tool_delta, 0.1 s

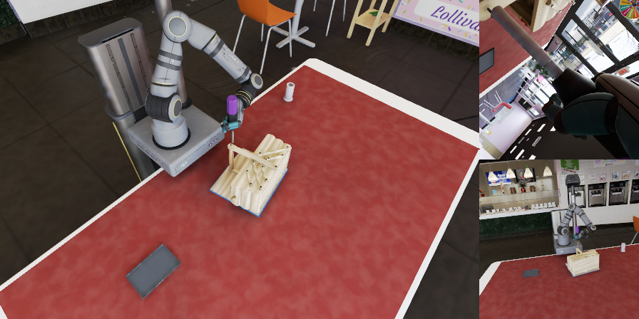R -61 675 667, -88 10 -46, 47 8 -88, 0, tips 31 55 86, 16 29 61, 4 28 60. Base. Camera 946, 1 79 61, 100 -1 0

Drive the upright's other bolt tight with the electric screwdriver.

R499500499500500500500t497507496i502508481m501510486 B500500500
